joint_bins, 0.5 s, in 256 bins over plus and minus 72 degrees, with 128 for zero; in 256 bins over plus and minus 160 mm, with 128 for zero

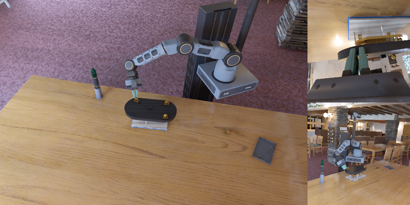R joints 104 66 52 42 73 70, 31 -610 109, 64 -8 -76, 17 99 4, 6. Torso joints 480. Base. Camera 969 -854 1088, -63 25 -73, 35 94 1

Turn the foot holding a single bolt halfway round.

129 127 128 128 129 128 57 128 128 128 128
